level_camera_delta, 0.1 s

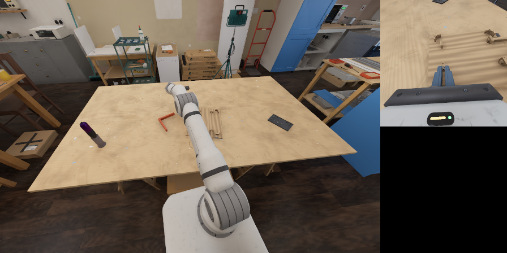R 39 617 762, 77 62 -12, -14 -2 -99, 6. Base. Head -14 48. Camera 675, 0 74 67, 100 0 0

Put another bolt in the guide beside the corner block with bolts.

R508499499501498501494 B500500500
